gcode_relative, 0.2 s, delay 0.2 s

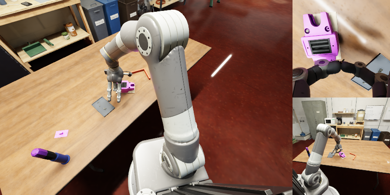R 576 229 89, 5 4 -100, -95 32 -3, 0, tips 0 -12 158, 30 115 165, 0 9 160, -30 117 163. Base. Camera 11 143 738, 56 -11 -82, -19 -98 0

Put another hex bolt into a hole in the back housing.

G91 G1 X4.3 Y-7.0 Z-0.8 A-1.0 B0.0 C2.0 S0.0
